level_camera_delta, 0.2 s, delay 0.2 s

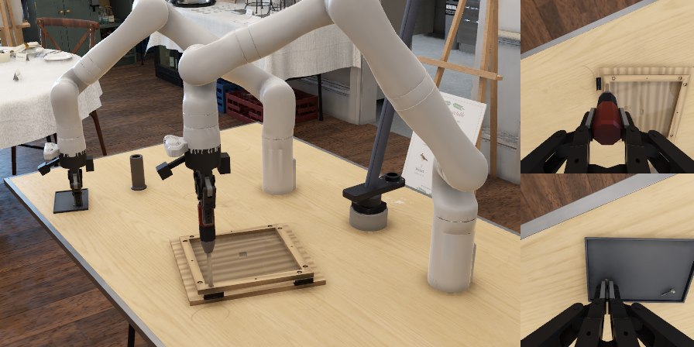R -531 793 1800, 0 100 0, -25 0 97, 2. L -125 615 1322, 1 100 -2, -25 2 97, 32. Camera 821, -1 37 93, 100 2 0

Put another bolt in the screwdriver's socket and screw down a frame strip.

R501502501500500499499 L500504500500500500490
